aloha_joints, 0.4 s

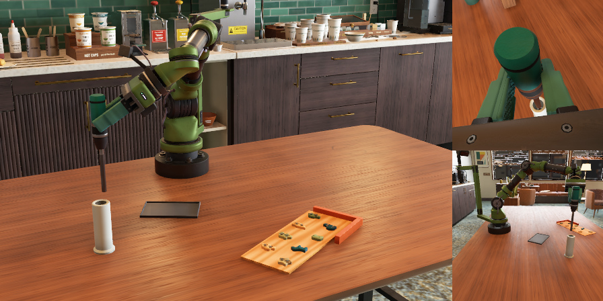R joints 42 38 -41 70 -55 79 -117, 46 -551 299, -71 -42 -56, -51 86 0, 33. Camera 664 -1599 605, -29 91 -30, 95 31 0
[0.740, 0.669, -0.718, 1.214, -0.961, 1.376, -2.040, 0.35]

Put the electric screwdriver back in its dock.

[0.757, 0.685, -0.723, 1.197, -0.960, 1.376, -2.036, 0.00]
